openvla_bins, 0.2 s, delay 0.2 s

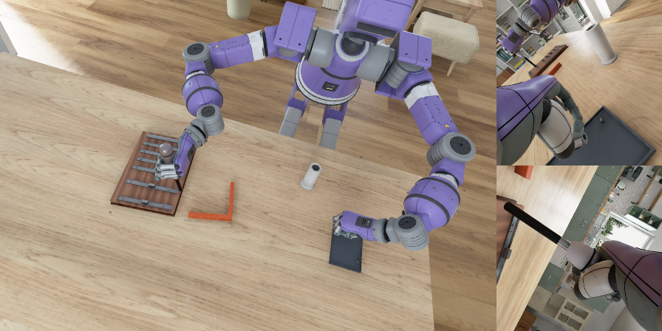R -265 13 852, -96 25 -11, 27 83 -49, 0, tips 35 64 102, 20 38 68, 5 37 67, -9 33 62. L 280 202 981, -26 52 81, 83 55 -10, 0, tips 18 -39 106, 19 -52 108, 6 -45 63, -10 -43 56. Base. Camera 902, 13 -58 -81

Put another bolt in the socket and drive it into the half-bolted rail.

151 152 129 140 139 96 0 128 128 128 128 128 128 128 128 128 128 128 128 99 113 128 110 123 132 0 128 128 128 128 128 128 128 128 128 128 128 128 128 128 128
